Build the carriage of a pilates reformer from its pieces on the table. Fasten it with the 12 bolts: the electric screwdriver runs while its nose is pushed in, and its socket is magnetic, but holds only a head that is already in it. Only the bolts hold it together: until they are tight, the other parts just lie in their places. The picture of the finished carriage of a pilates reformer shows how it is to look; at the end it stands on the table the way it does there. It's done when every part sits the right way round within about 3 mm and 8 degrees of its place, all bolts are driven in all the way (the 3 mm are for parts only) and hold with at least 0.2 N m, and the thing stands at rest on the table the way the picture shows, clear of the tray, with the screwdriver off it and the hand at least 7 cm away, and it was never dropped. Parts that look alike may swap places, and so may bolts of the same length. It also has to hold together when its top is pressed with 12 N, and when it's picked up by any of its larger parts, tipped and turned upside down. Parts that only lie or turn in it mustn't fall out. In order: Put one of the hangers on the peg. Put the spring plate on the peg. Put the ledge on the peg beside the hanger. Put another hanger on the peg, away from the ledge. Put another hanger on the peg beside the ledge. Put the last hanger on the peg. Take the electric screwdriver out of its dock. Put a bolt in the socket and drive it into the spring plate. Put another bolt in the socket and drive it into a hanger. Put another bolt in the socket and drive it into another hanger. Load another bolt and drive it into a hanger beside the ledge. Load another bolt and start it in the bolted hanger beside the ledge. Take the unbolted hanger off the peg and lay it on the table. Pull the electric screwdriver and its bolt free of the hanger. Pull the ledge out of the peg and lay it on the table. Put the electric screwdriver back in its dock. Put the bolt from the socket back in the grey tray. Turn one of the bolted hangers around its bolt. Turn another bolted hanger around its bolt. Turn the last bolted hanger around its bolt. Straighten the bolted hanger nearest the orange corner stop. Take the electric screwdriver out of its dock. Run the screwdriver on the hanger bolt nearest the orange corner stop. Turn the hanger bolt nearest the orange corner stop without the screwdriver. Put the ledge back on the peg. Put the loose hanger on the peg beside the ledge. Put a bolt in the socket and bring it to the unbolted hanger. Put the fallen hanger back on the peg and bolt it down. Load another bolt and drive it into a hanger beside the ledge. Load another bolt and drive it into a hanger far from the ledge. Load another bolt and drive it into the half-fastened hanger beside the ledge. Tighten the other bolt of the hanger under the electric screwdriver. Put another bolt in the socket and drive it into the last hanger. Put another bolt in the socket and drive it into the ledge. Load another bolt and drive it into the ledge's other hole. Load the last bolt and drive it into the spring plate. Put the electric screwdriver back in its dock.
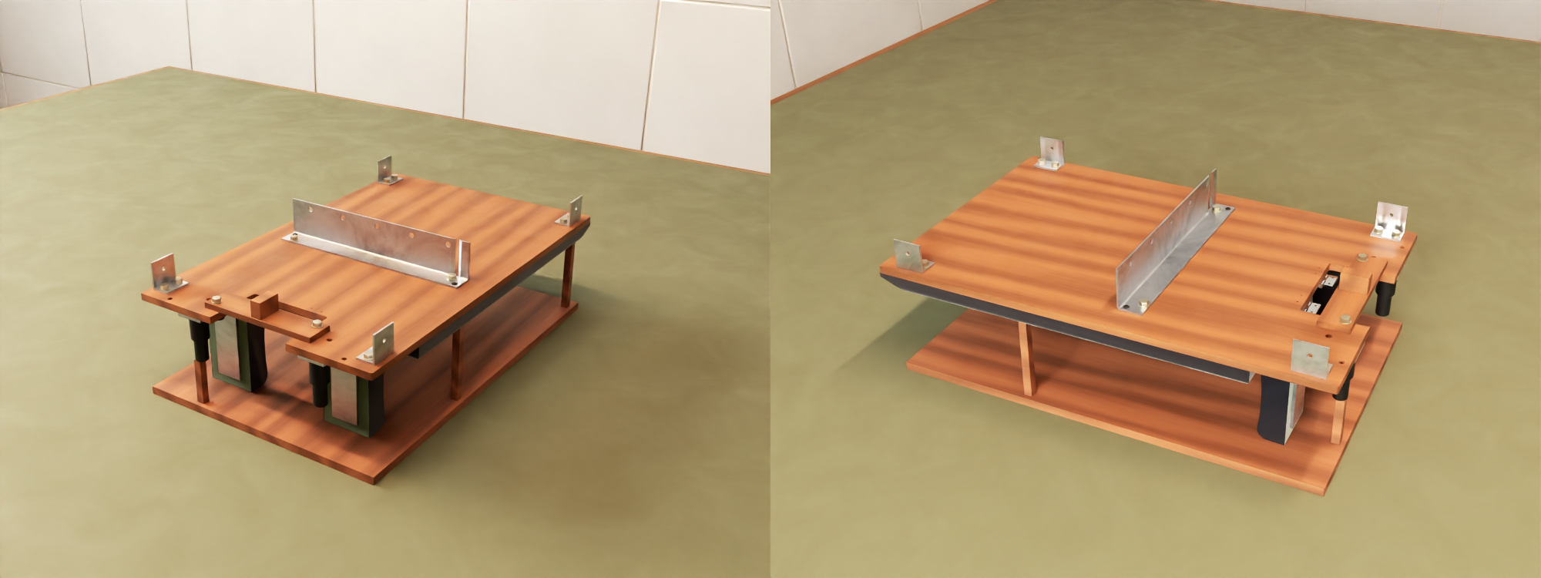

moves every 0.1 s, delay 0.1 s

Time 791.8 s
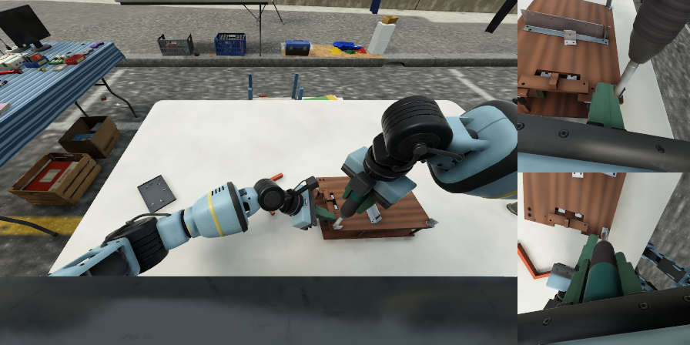C551 R557597308501600500550500413033e627555280 L556627313588547492491500400000e437602287

Re500510497
R499505499
R499501499
R499498499
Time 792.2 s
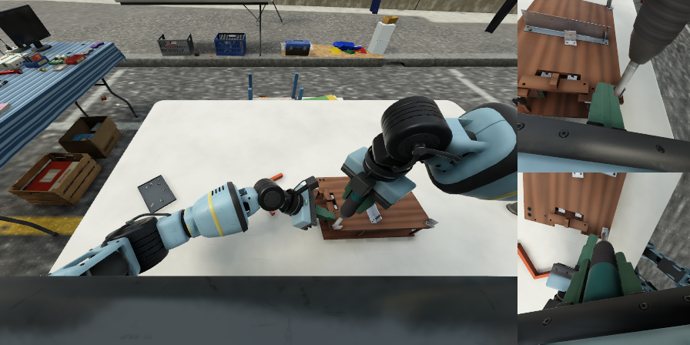C551 R557597308501600500550500413033e627557280 L556628313588547492491500400000e437602287

R499498499
hold
hold
hold
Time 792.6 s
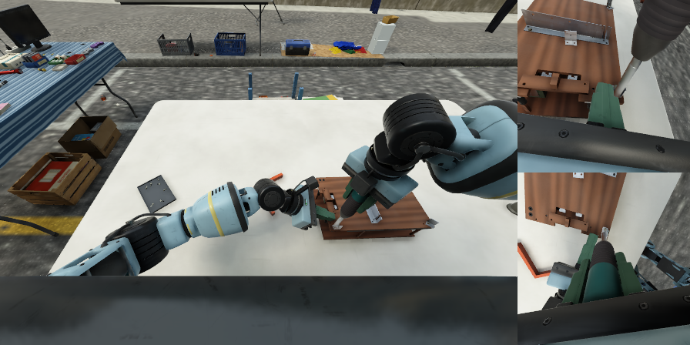C551 R557596308501600500550500413032e627557280 L556627313588547492491500400000e437602287

hold
hold
hold
hold
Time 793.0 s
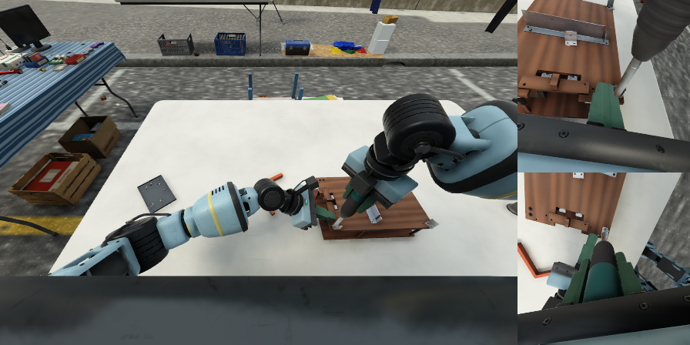C551 R557596308501600500550500413032e627557280 L556627313588547492491500400000e437602287

hold
hold
hold
hold
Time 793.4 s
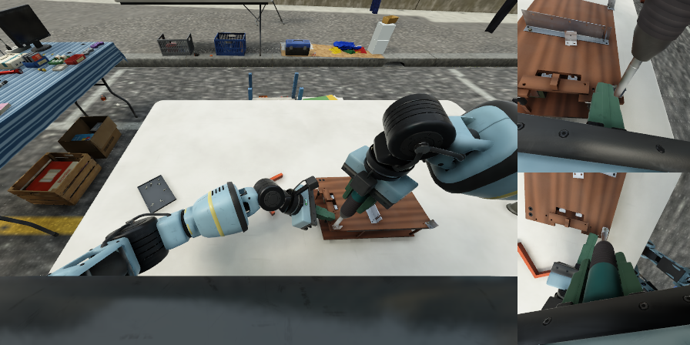C551 R557596308501600500550500413032e627557280 L556628313588547492491500400000e437602287

hold
hold
hold
hold
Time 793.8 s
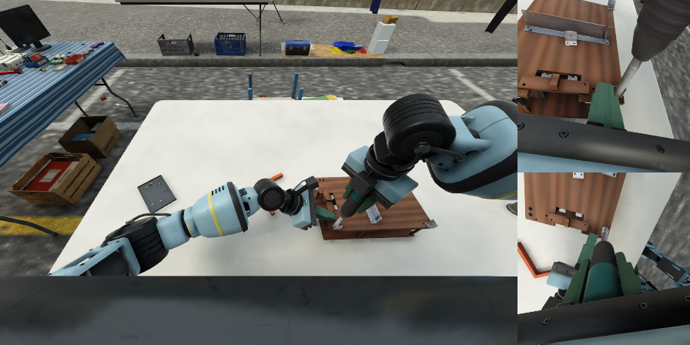C551 R557596308501600500550500413032e627557280 L556628313588547492491500400000e437602287

hold
hold
hold
hold
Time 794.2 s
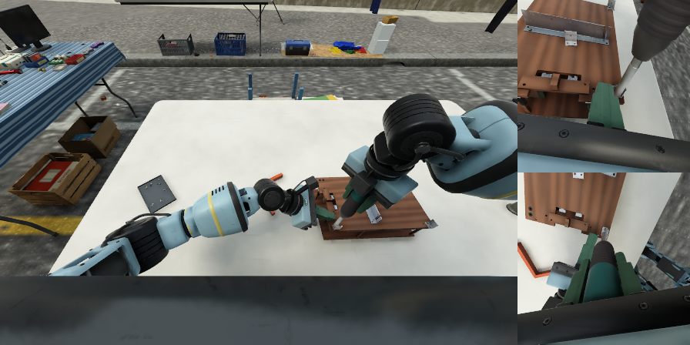C551 R557596308501600500550500413032e627557280 L556628313588547492491500400000e437602287

hold
hold
hold
hold
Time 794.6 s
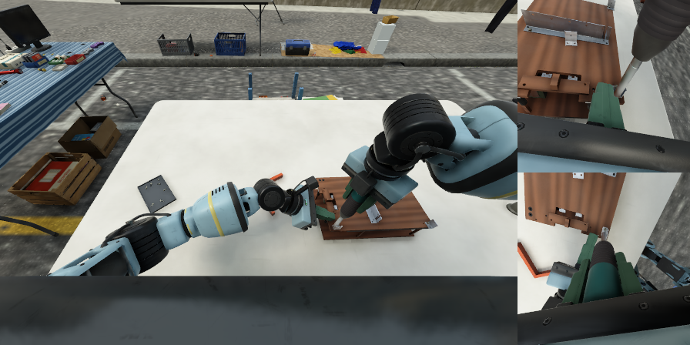C551 R557596308501600500550500413032e627557280 L556628313588547492491500400000e437602287

hold
hold
hold
hold
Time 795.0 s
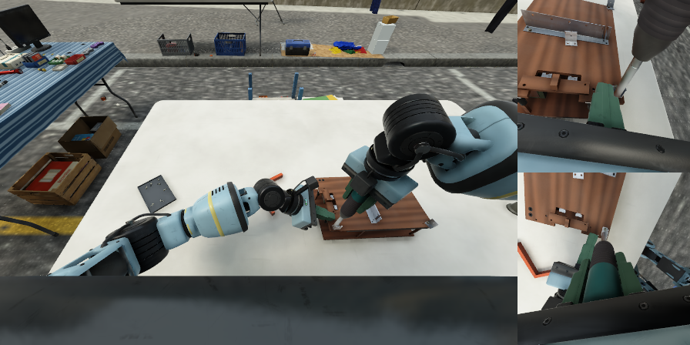C551 R557596308501600500550500413032e627557280 L556628313588547492491500400000e437602287

hold
hold
hold
hold
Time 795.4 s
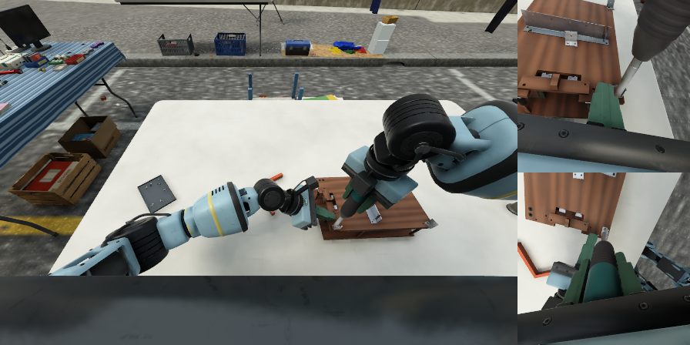C551 R557596308501600500550500413032e627557280 L556628313588547492491500400000e437602287

hold
hold
hold
hold
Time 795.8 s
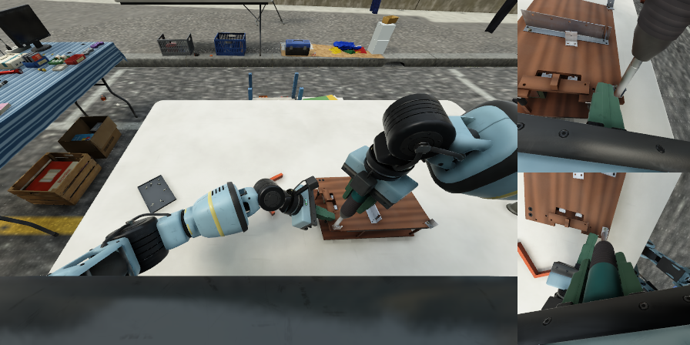C551 R557596308501600500550500413032e627557280 L556628313588547492491500400000e437602287

hold
hold
hold
hold
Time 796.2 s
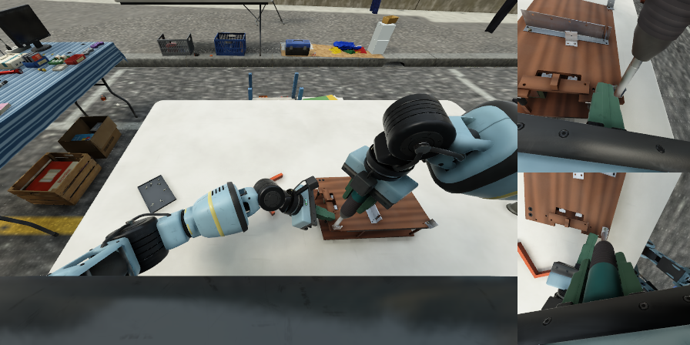C551 R557596308501600500550500413032e627557280 L556628313588547492491500400000e437602287

hold
hold
hold
hold
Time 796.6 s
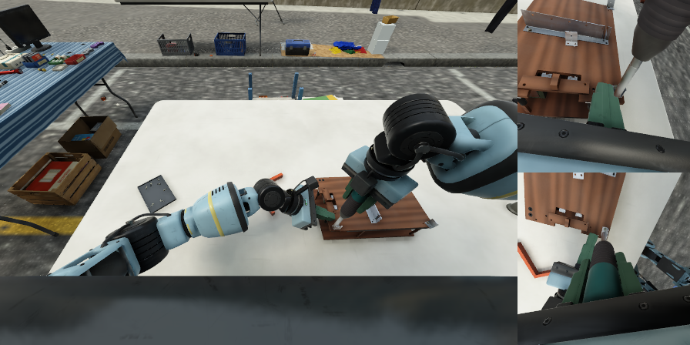C551 R557596308501600500550500413032e627557280 L556628313588547492491500400000e437602287

hold
hold
hold
hold
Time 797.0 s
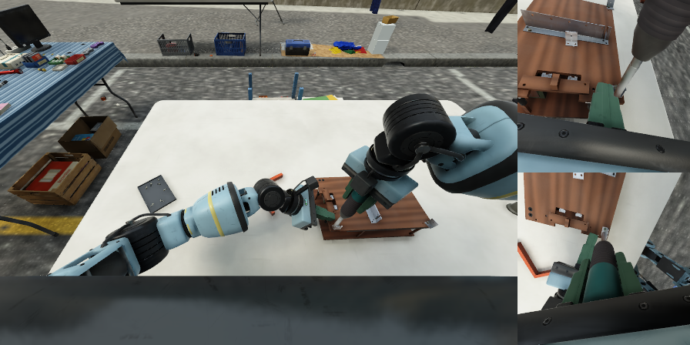C551 R557596308501600500550500413032e627557280 L556628313588547492491500400000e437602287

hold
hold
hold
hold
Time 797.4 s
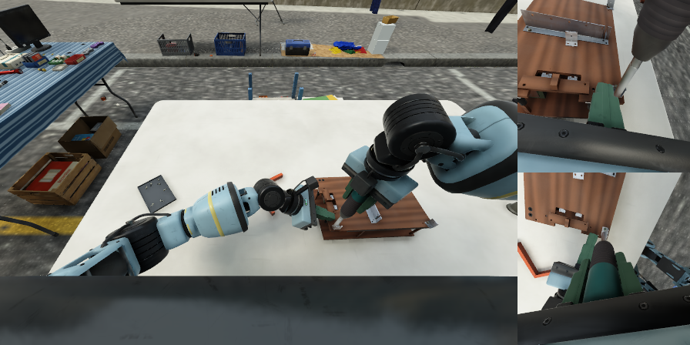C551 R557596308501600500550500413032e627557280 L556628313588547492491500400000e437602287

hold
hold
hold
hold
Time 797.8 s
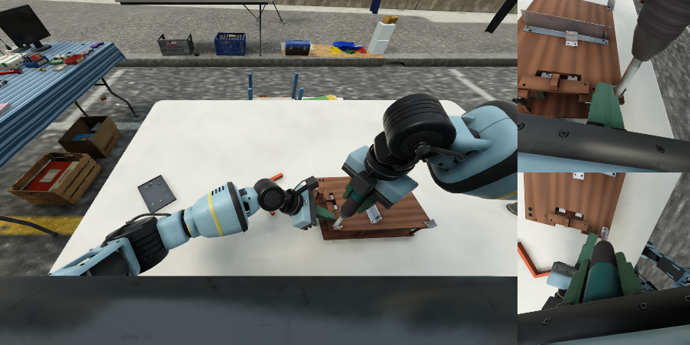C551 R557596308501600500550500413032e627557280 L556628313588547492491500400000e437602287

hold
hold
hold
hold
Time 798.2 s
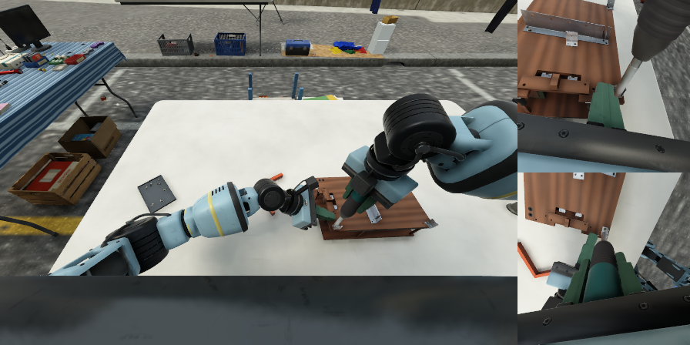C551 R557596308501600500550500413032e627557280 L556628313588547492491500400000e437602287

hold
hold
hold
hold
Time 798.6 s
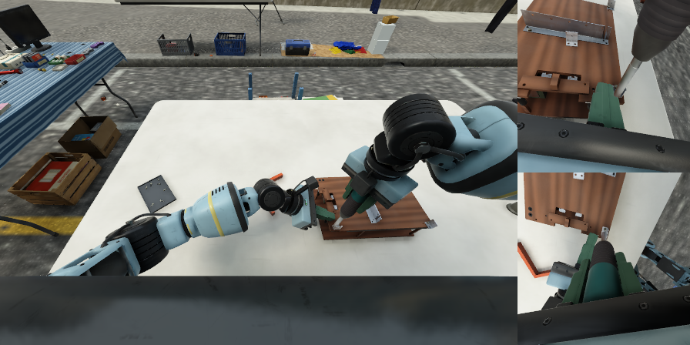C551 R557596308501600500550500413032e627557280 L556628313588547492491500400000e437602287

hold
hold
hold
hold
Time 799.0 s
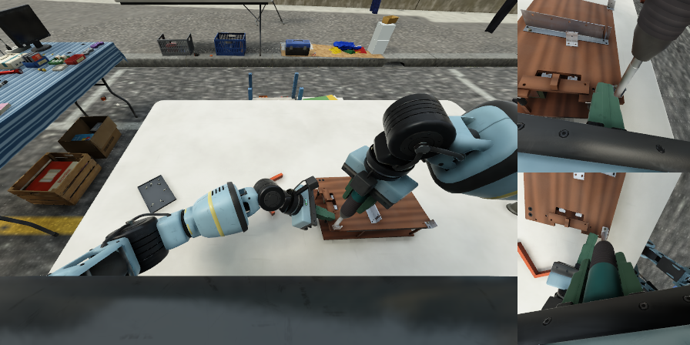C551 R557596308501600500550500413032e627557280 L556628313588547492491500400000e437602287

hold
hold
hold
hold
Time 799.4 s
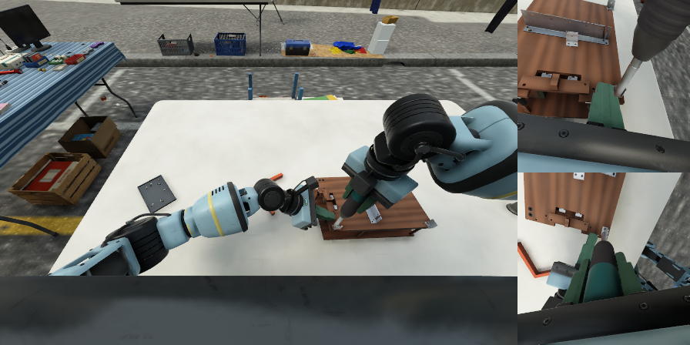C551 R557596308501600500550500413032e627557280 L556628313588547492491500400000e437602287

hold
hold
hold
hold
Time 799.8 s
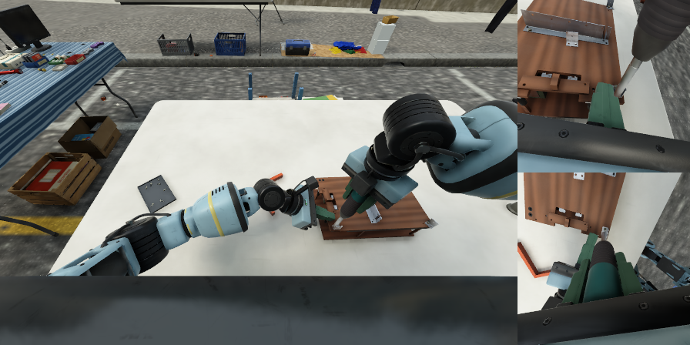C551 R557596308501600500550500413032e627557280 L556628313588547492491500400000e437602287

R500500500
R499499500
hold
hold
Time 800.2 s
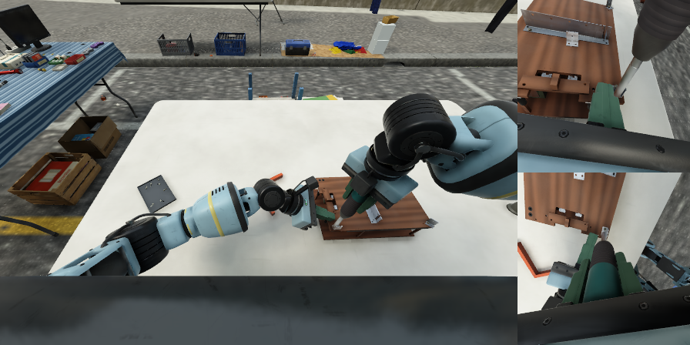C551 R557596308501600500550500413032e627557280 L556628313588547492491500400000e437602287

hold
R500499500
hold
hold
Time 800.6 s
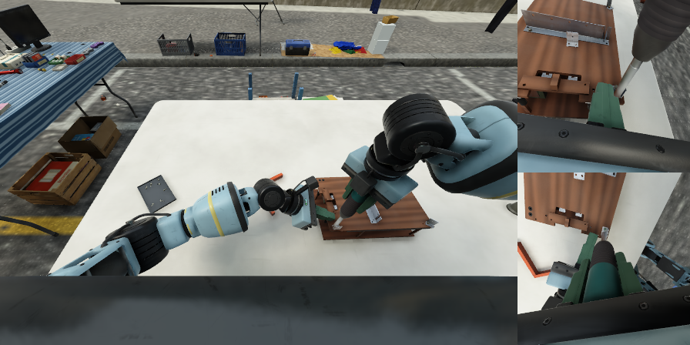C551 R557596308501600500550500413032e627557280 L556628313588547492491500400000e437602287

hold
R500499500500500502500
hold
hold
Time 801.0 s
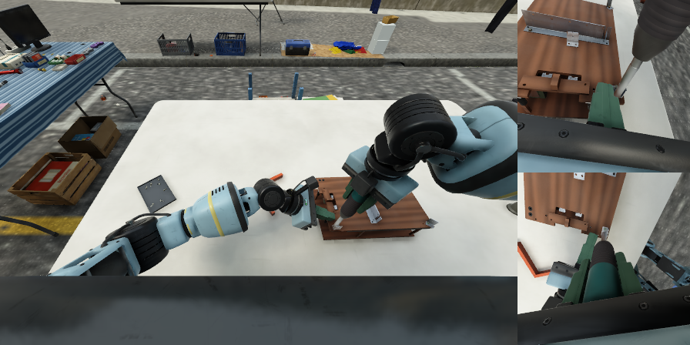C551 R557596308500600500550500413032e627557280 L556628313588547492491500400000e437602287

hold
hold
hold
hold
